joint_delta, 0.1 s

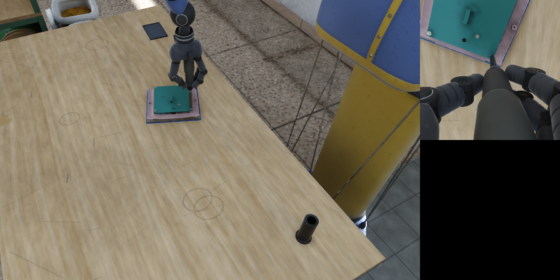R joints 81 67 -104 128 -75 -16 -25, 505 -382 935, -2 1 -100, -99 10 2, 18, tips 0 -17 176, 15 27 178, -15 20 177. Torso joints 859. Base. Camera 912 481 1696, -33 -57 -75, -87 49 1

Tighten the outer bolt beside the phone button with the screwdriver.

R500500500499500500500485t500519491i500490497m500482493 B500500500
